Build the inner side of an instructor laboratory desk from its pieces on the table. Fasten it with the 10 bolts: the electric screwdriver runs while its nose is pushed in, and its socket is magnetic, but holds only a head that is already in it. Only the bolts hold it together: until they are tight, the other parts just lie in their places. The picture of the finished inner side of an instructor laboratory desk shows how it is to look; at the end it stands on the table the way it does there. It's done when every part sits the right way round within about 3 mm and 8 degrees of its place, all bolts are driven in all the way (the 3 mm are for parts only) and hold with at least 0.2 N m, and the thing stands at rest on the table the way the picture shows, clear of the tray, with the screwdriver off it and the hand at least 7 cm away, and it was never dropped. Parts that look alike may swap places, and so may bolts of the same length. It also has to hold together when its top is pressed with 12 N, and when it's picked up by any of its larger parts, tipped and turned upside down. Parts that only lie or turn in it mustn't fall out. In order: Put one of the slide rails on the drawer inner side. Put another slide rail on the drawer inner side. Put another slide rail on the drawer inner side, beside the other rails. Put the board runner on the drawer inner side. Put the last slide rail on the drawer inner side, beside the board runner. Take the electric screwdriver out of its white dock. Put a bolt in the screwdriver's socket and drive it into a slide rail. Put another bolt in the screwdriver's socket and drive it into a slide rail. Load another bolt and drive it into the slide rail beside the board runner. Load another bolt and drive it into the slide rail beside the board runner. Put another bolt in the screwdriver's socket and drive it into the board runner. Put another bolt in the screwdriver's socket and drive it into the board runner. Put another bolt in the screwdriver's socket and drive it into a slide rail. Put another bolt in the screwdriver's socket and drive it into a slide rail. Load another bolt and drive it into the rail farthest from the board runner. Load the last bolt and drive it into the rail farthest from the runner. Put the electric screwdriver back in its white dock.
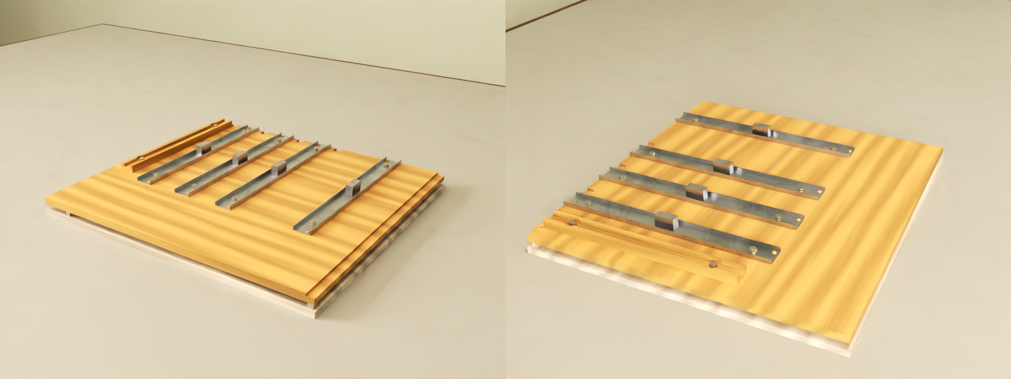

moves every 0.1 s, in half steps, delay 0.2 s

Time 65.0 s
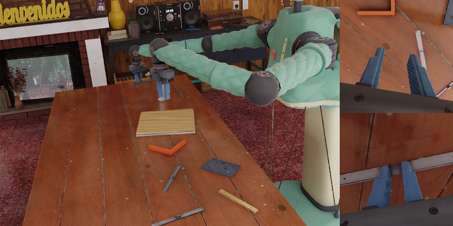C523 R428706888499600500425500434017e556648891 L482649647501600501572500431034e573611561

R512460409498486499500 L508564446499428502500
R515460408500486500500 L508564446500430500500e522528484
R515462408500486500500e476508483 L506564445500430500500
R516462406498486499500 L507566443499428502500
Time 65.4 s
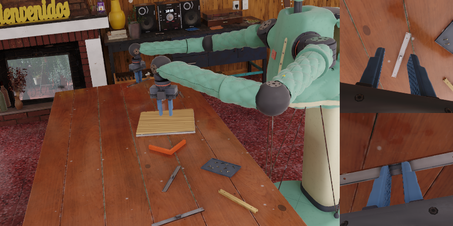C523 R431699869499600500432500427017e557647892 L483664635500600501598500478034e581618555

R515458408498486499500 L505564443499430502500
R518464405498486499500 L507572443500428500500
R517464408500486500500 L504566446500430500500e517548493
R517464408501486498500 L504566446499428502500
